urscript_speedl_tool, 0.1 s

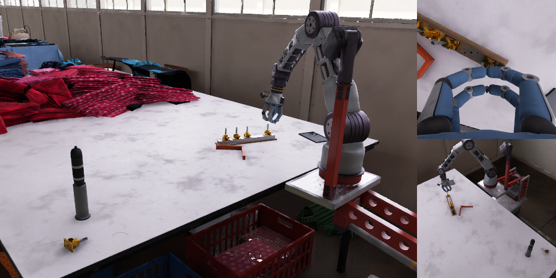R 320 541 1837, -15 98 -11, 65 18 74, 0, tips 18 -6 130, 18 7 130, -18 10 132, -18 -9 132. Base. Camera 635, 1 33 94, 100 -2 0

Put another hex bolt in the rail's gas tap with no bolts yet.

speedl(in_tool([0.048, -0.069, 0.007, 0.41, 0.13, -0.55]), a=5)
rq_move(254)
set_thumb([0.000, 0.000, 0.000])
set_index([0.000, 0.000, 0.000])
set_middle([0.000, 0.000, 0.000])
set_ring([0.000, 0.000, 0.000])
set_base([0.000, 0.000, 0.00])
